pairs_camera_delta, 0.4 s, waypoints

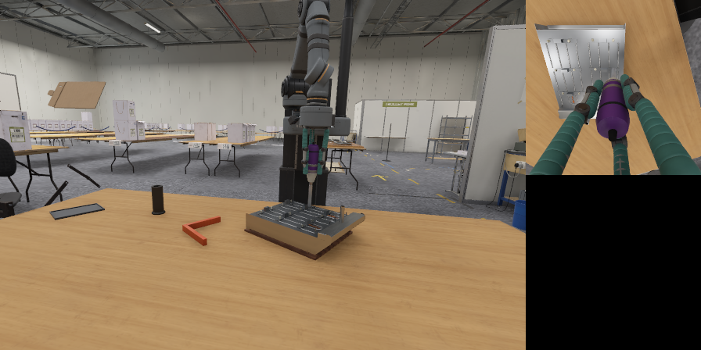R 161 -19 823, -3 98 20, -1 -20 98, 36. Base. Camera 1086, 2 -98 -19

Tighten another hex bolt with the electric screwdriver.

position x=-6 y=-18 z=-17 rotation rx=-0.1 ry=-0.1 rz=-0.1 grip=-36 | base forward=+0 left=+0 turn_left=+0.0
